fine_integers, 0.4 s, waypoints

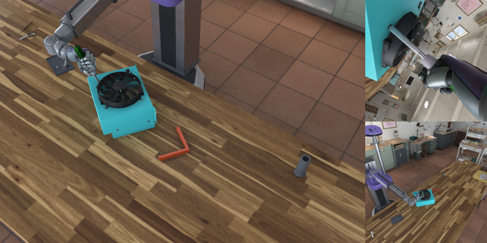R 788 291 261, 56 82 -10, -82 57 10, 0, tips 34 65 102, 18 32 75, 6 29 74, -8 27 69, -18 29 64. Base. Camera 1492 1259 1344, -51 -37 -77, -59 81 0
78765,29135,26149,-7366,15665,8043,0,3418,6537,10176,1839,3187,7474,569,2861,7373,-754,2661,6896,-1820,2893,6441,0,0,0

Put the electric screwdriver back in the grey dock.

78651,29180,26292,-7384,15724,8030,0,3161,6760,10058,1892,3115,7344,580,2921,7383,-787,2645,6839,-1630,2977,5731,1,-9,1
